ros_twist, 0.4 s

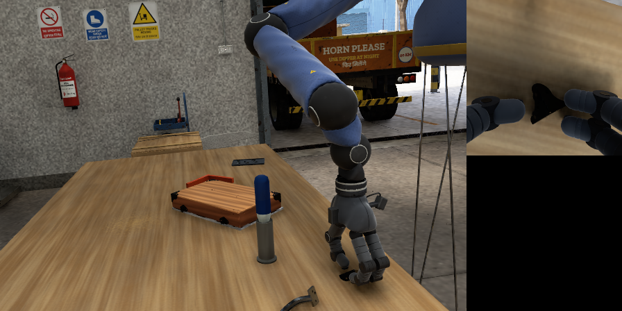R 624 140 772, 0 0 -100, 6 100 0, 38, tips 0 -31 158, 15 29 160, -15 29 160. Base. Camera 1111 776 1222, -35 -91 -23, -92 37 -8

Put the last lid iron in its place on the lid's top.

twist: {linear: {x: 0.000, y: -0.001, z: -0.025}, angular: {x: 0.00, y: 0.00, z: 0.00}}
gripper: {position: 0.037}
thumb: {thumb_x: 0.000, thumb_y: 0.002, thumb_z: 0.000}
index: {index_x: 0.000, index_y: 0.000, index_z: 0.000}
middle: {middle_x: 0.000, middle_y: 0.000, middle_z: 0.000}
cmd_vel: {linear: {x: 0.000, y: 0.000}, angular: {z: 0.000}}
